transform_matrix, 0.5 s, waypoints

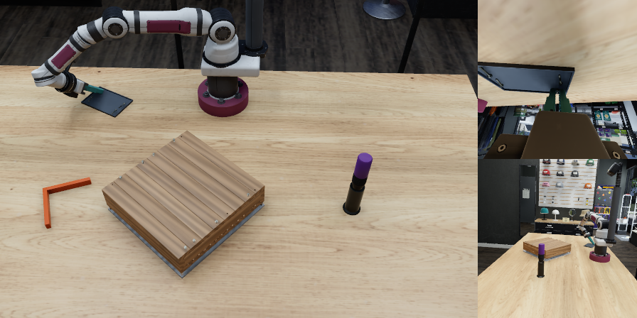R -17 -433 18, -61 35 -71, -50 -86 0, 7. Camera 1241 123 1080, -67 -4 -74, -5 100 -1
matrix: 0.614 -0.502 -0.609 -0.017 -0.358 -0.865 0.352 -0.433 -0.704 0.002 -0.710 0.018; gripper: 0.007

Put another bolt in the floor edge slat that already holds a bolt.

matrix: 0.632 -0.494 -0.597 -0.011 -0.347 -0.869 0.353 -0.430 -0.694 -0.016 -0.720 0.038; gripper: 0.000
